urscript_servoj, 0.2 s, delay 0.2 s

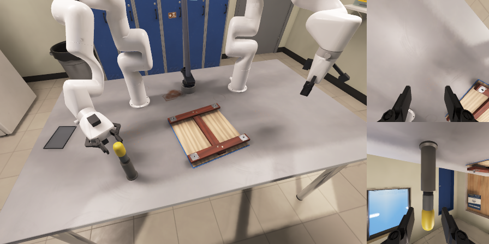R joints -9 6 -30 148 100 72 27, 499 -421 156, 80 54 -25, -56 83 -1, 50. L joints 22 -19 -37 133 -12 63 32, 429 449 220, 0 0 -100, 64 -77 0, 60. Camera 940 -231 658, -69 14 -71, 22 98 -2
servoj([-0.1531, 0.0993, -0.5228, 2.5918, 1.7406, 1.2519, 0.4758]) # right
rq_move(112) # right
servoj([0.3877, -0.3281, -0.6478, 2.3277, -0.2089, 1.0940, 0.5647]) # left
rq_move(82) # left

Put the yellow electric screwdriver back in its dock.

servoj([-0.1651, 0.0877, -0.5338, 2.5968, 1.7124, 1.2596, 0.4824]) # right
